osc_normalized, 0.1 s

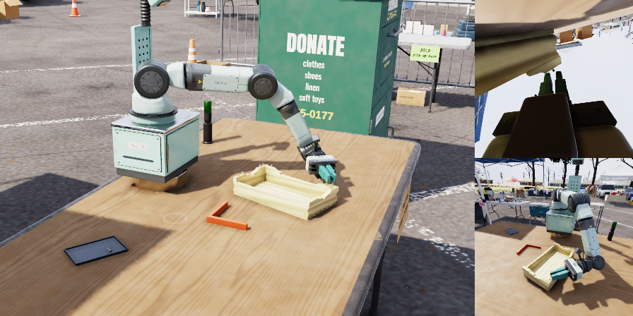R 598 91 84, 57 -82 -10, 82 57 0, 10. Camera 987 -1631 770, -37 87 -34, 92 39 2

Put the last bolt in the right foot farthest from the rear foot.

[-0.034, -0.031, 0.028, 0.005, 0.009, -0.033, 0.78]
